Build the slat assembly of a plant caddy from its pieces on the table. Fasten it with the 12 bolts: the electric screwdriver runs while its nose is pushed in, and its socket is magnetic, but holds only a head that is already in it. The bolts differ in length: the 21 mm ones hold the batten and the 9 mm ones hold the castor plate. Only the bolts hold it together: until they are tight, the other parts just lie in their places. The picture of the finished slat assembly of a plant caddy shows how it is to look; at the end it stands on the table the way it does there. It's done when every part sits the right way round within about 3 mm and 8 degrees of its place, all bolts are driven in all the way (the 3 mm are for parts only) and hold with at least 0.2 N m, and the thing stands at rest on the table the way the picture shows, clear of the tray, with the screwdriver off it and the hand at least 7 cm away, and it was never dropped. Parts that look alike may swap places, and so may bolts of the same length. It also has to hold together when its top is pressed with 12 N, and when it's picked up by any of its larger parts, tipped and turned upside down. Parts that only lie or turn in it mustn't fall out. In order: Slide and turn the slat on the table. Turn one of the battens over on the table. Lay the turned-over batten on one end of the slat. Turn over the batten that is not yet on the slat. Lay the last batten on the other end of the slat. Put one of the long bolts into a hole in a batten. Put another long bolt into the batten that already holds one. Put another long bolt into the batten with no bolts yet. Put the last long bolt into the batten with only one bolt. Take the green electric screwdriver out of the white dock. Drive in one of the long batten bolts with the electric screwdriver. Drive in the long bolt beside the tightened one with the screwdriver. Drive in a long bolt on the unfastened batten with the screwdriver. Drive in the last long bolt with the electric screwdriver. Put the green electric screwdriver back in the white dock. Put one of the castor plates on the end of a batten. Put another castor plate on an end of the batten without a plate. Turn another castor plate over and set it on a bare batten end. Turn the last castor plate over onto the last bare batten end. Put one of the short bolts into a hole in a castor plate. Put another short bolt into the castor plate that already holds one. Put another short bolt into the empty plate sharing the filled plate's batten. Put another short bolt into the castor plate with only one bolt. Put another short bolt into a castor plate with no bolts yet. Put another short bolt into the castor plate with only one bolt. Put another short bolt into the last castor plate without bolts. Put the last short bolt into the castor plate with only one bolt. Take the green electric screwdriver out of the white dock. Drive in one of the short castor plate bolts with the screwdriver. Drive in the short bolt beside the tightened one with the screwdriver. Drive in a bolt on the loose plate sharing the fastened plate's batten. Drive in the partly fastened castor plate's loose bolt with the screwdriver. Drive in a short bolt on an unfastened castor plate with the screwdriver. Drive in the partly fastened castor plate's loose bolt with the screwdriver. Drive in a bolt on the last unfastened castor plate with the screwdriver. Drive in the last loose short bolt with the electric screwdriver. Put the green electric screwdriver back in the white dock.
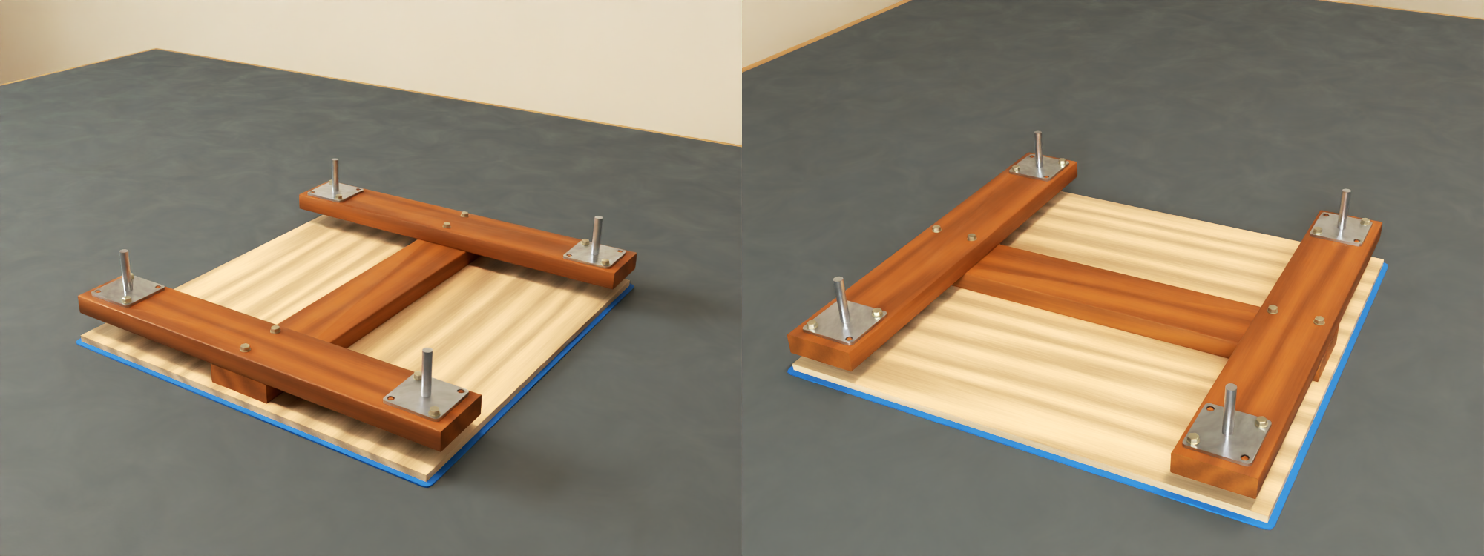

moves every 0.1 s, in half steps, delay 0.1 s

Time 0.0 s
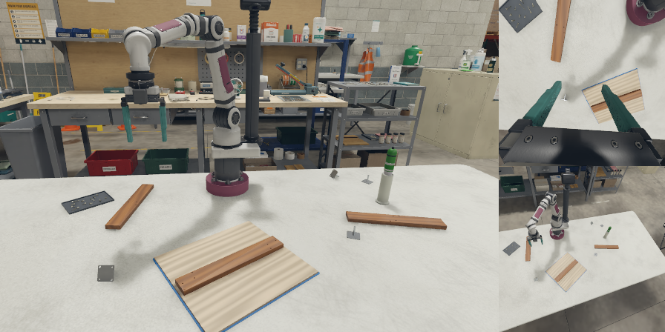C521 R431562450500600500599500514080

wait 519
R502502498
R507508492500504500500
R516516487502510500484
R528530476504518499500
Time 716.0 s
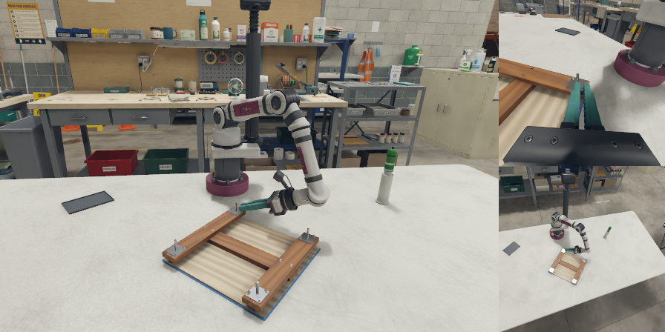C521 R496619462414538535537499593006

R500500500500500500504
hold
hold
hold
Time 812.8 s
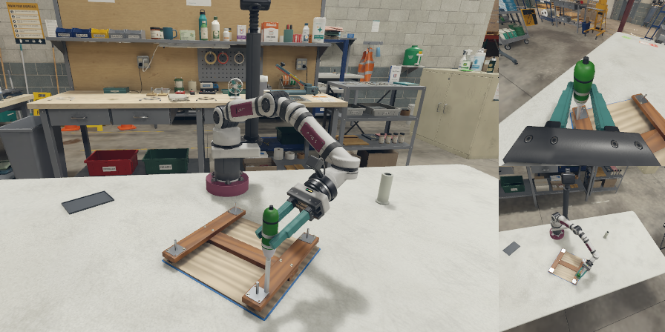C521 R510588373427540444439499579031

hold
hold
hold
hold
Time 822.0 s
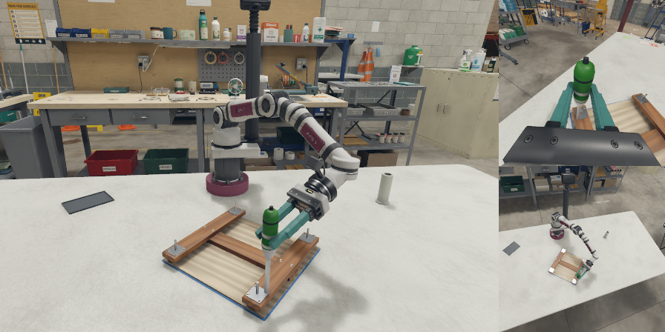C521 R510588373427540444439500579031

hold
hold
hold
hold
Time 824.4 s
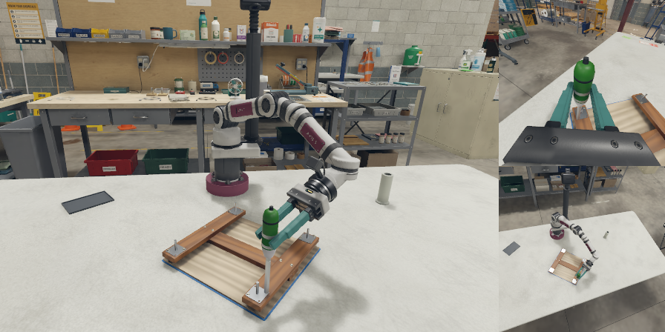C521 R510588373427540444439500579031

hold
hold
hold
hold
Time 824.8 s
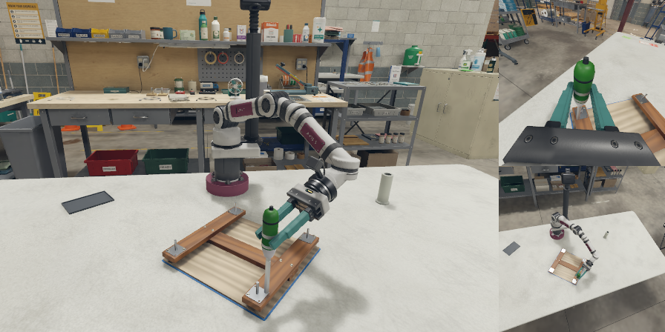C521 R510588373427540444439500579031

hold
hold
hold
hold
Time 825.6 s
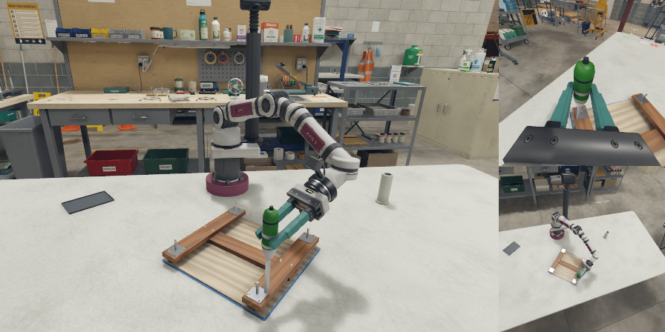C521 R510588373427540444439500579031

hold
hold
hold
hold
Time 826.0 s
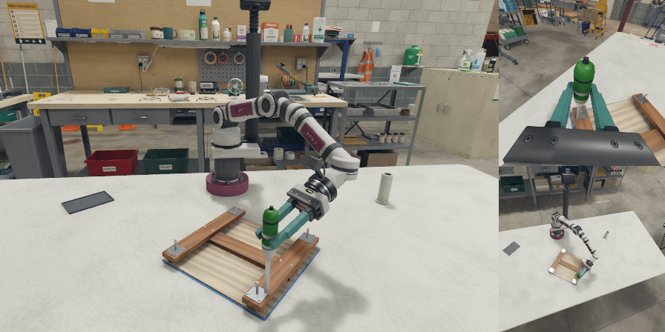C521 R510588373427540444439500579031

hold
hold
hold
hold
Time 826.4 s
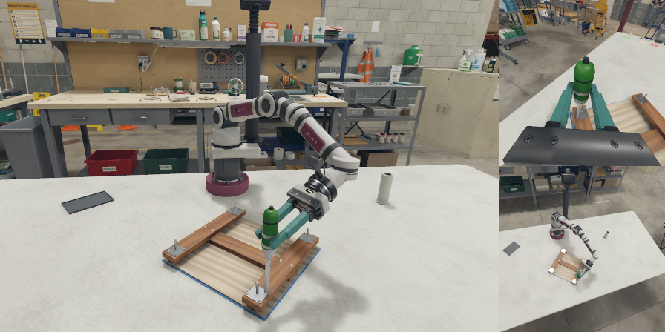C521 R510588373427540444439500579031

hold
hold
hold
hold
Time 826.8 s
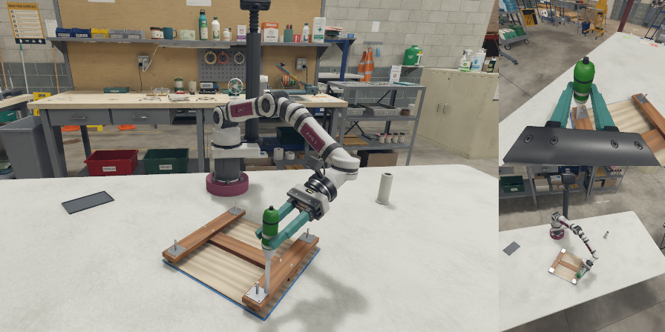C521 R510588373427540444439500579031

hold
hold
hold
hold
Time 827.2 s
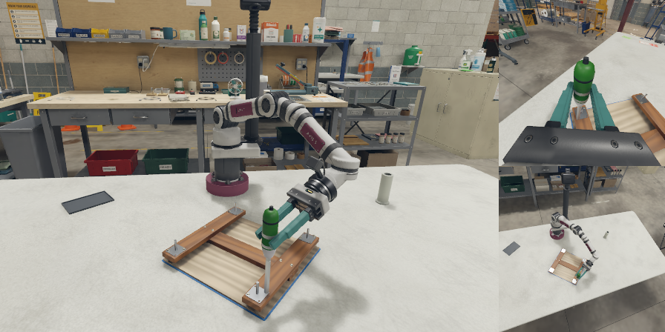C521 R510588373427540444439500579031

hold
R500502500
R500494500
R500484500
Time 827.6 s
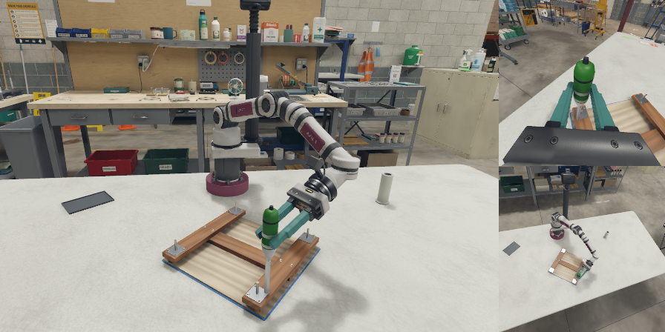C521 R510588373427540444439500579031

R498470498500500498500
R493452497498500498500
R487444497495500497500
R476442495493500497500
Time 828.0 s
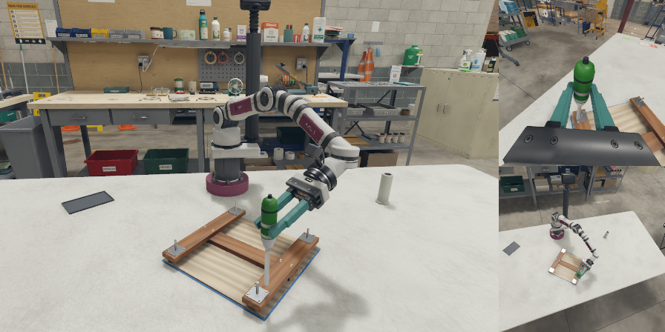C521 R509580373428541444439501579031

R468458492
R463486491500500502500
R466514493503500504500
R473534496505500503500
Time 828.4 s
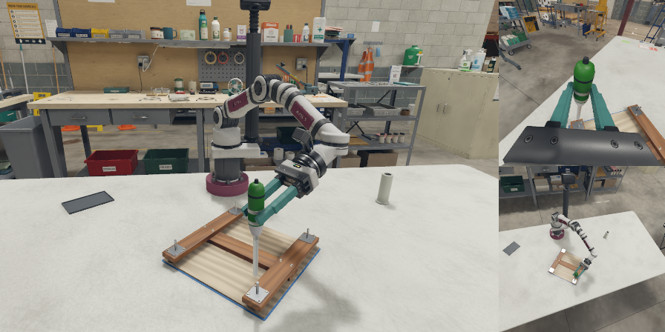C521 R502574371428540443439503579031

R483538497504500501500
R494526499
R498512500
hold
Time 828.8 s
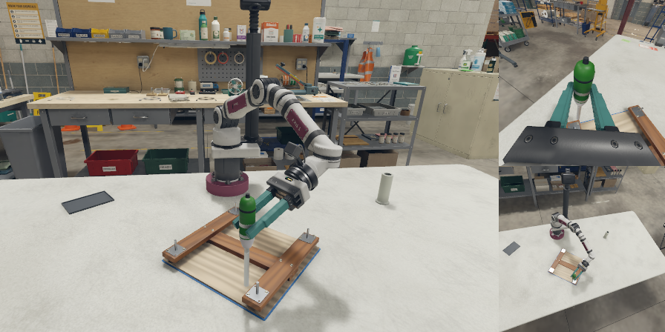C521 R499581370428541444439501579031

R500502500
hold
R500498500500500502500
hold
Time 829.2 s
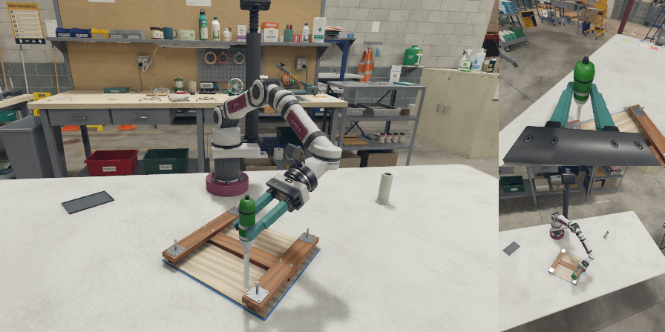C521 R499581370428541444439500579031

hold
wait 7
R502502502
R502506502
R503510504
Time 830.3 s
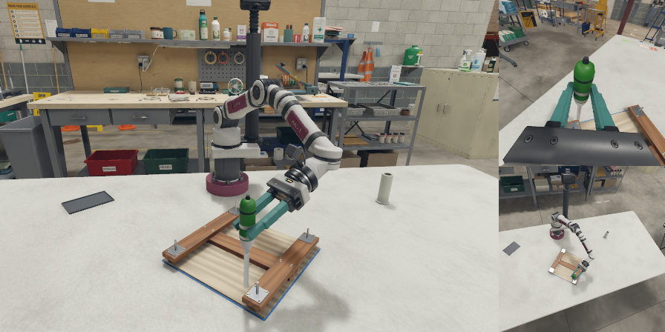C521 R499582371428540444439500579031

R505514505
R505516505
R505514503
R502510500
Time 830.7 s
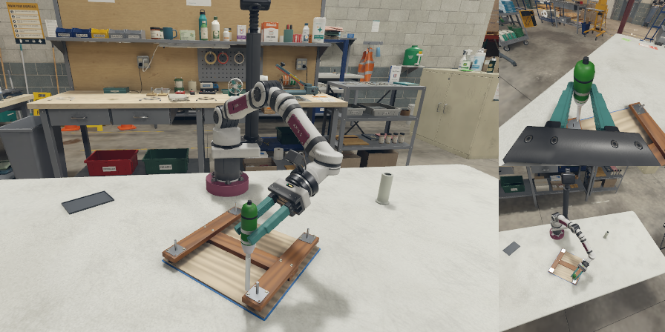C521 R500585371428540444439500579031

R502508500
R502508500
R502508500
R500506500
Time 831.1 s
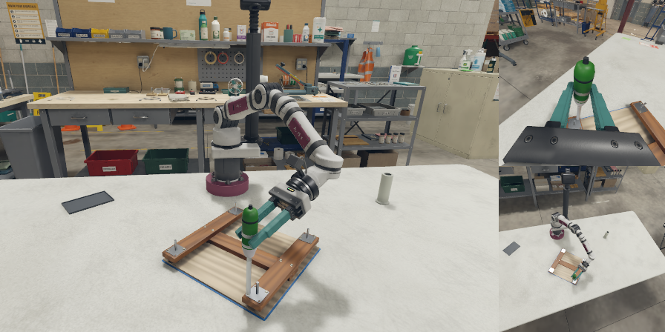C521 R500587371428540444439500579031

R500504500
R500502500
R500504500
hold
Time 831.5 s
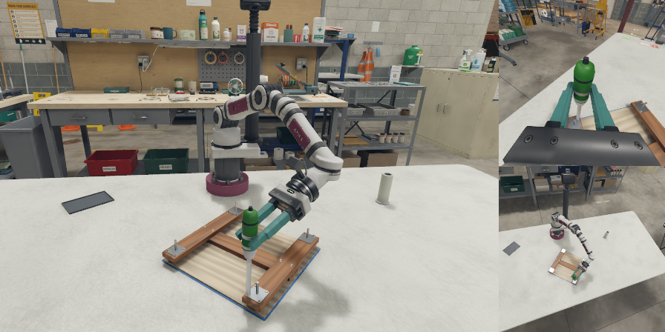C521 R500588371428540444439500579031

R500506500
hold
R500506500
hold
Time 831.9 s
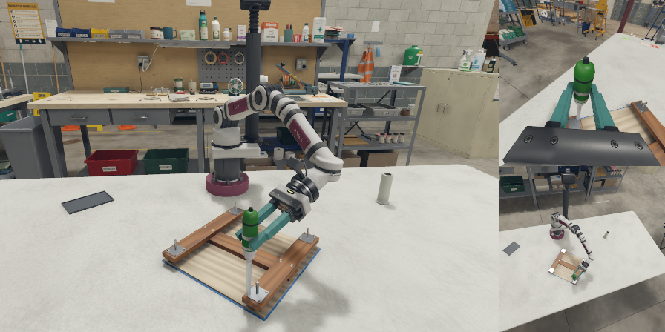C521 R500588371428540444439500579031

R500506500
R498506502
hold
R498506500
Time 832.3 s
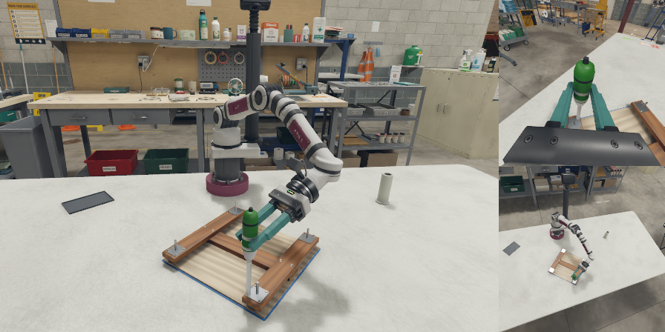C521 R500588371428540444438500579031

hold
hold
hold
hold
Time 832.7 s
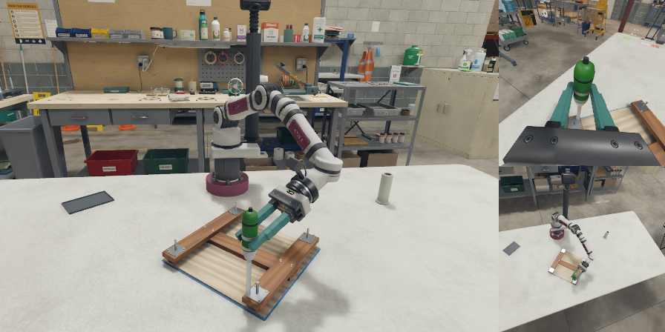C521 R500588371428540444438500579031

hold
hold
hold
hold
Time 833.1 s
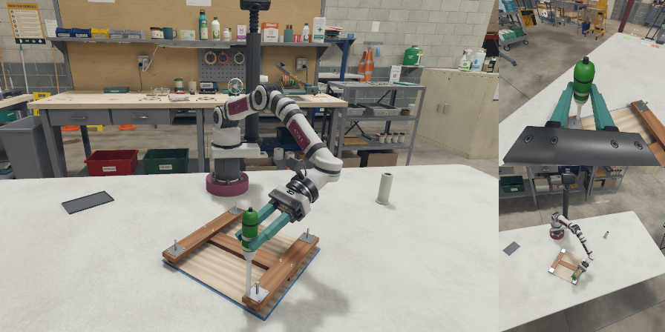C521 R500588371428540444439500579031

hold
hold
hold
hold
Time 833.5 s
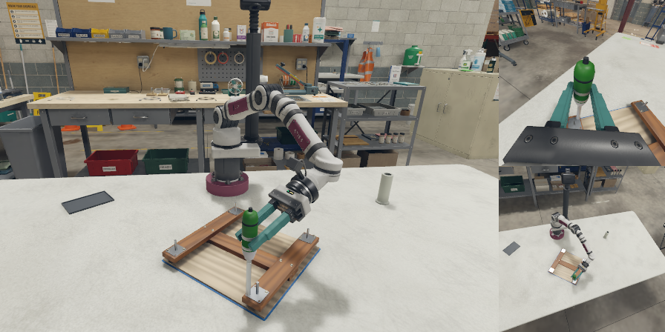C521 R500588371428540444439500579031

hold
hold
hold
hold
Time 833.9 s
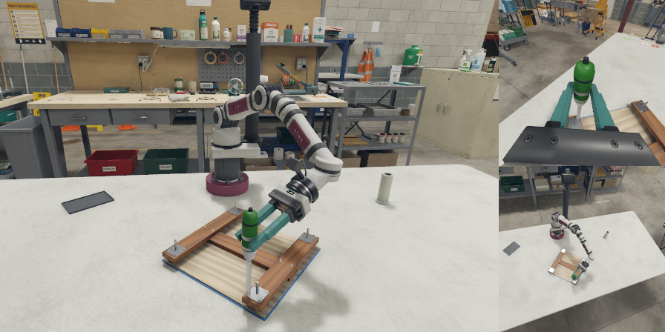C521 R500588371428540444439500579031

hold
hold
hold
hold
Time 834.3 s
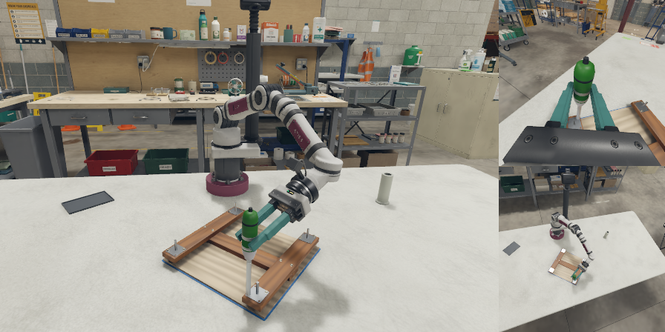C521 R500588371428540444439500579031

hold
hold
hold
hold
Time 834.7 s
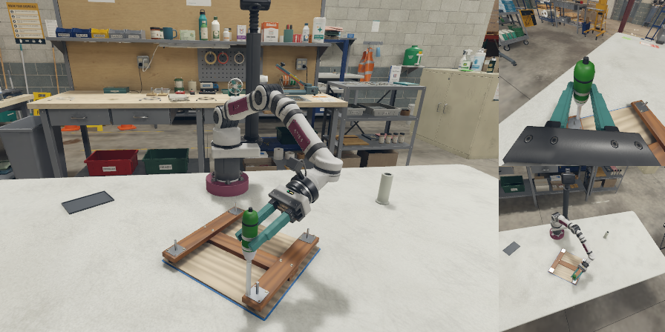C521 R500588371428540444439500579031

hold
hold
hold
hold
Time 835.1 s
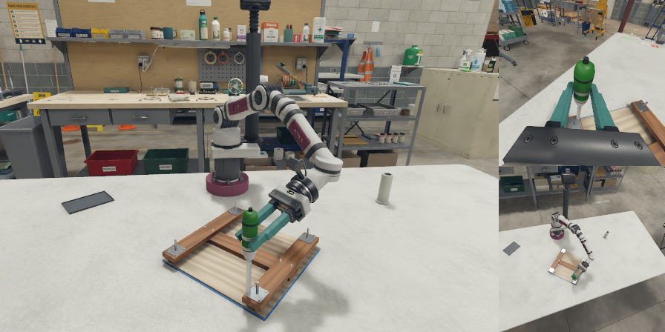C521 R500588371428540444439500579031

hold
hold
hold
hold
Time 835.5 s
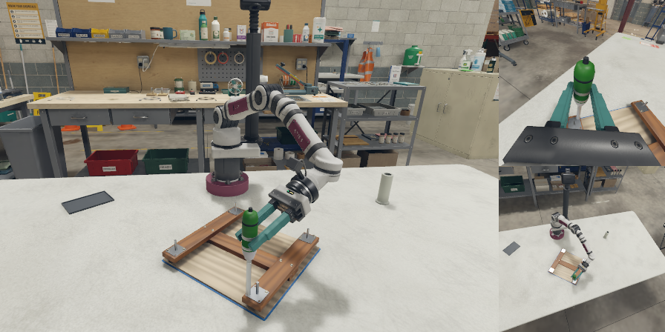C521 R500588371428540444439500579031

hold
hold
hold
hold
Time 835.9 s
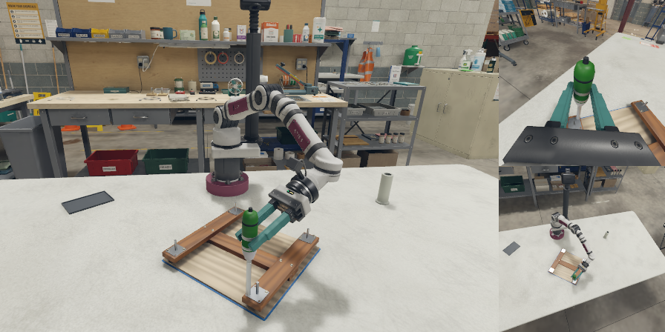C521 R500588371428540444439500579031

hold
hold
hold
hold
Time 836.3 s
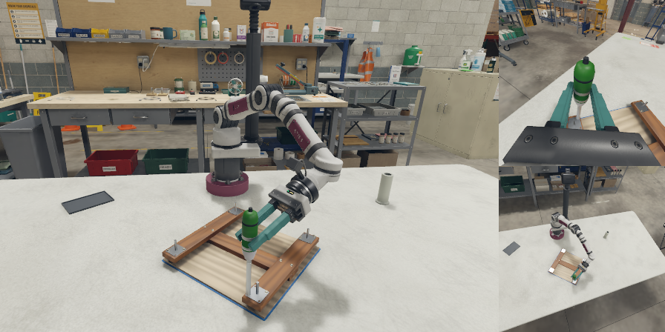C521 R500588371428540444439500579031

hold
hold
hold
hold
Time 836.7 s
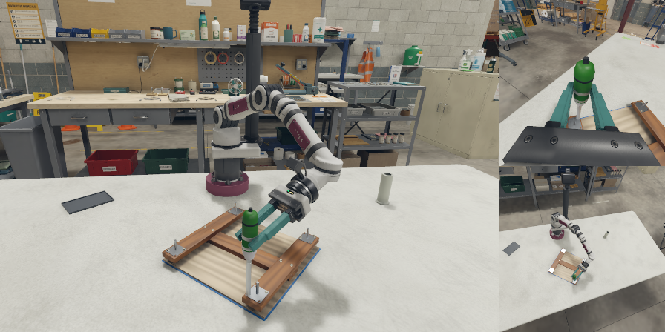C521 R500588371428540444439500579031

hold
hold
hold
hold
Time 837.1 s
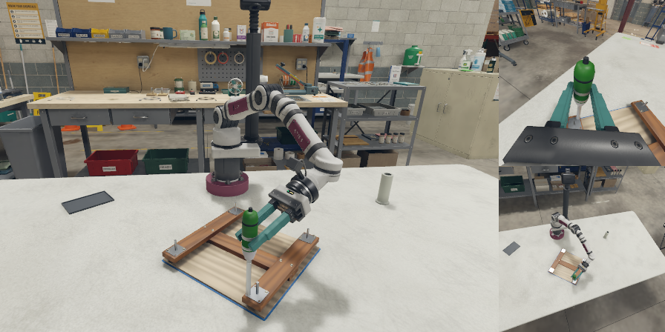C521 R500588371428540444439500579031

hold
hold
hold
R500502500
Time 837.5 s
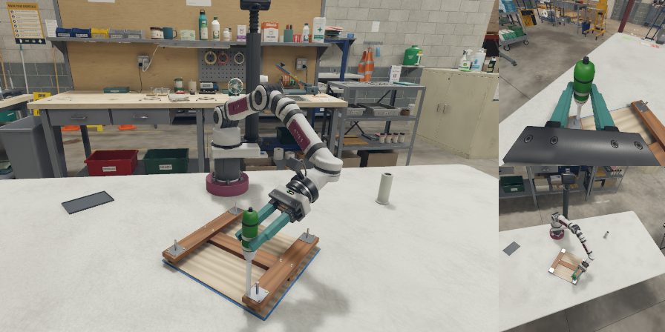C521 R500588371428540444439500579031

R500496500
R500490500
R505484503
R513476514500502502500
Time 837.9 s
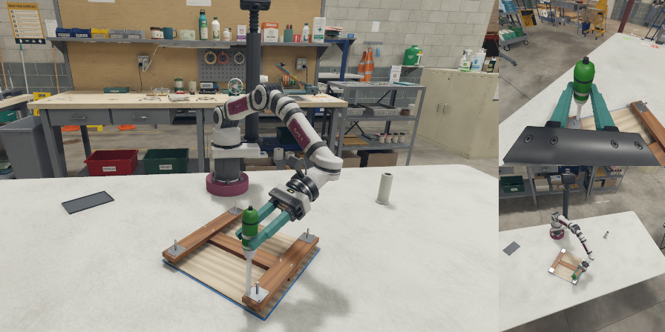C521 R500587371428540444439500579031

R524476528503504504500
R536480544503506505500
R545486560501508506500
R552488575502512508500
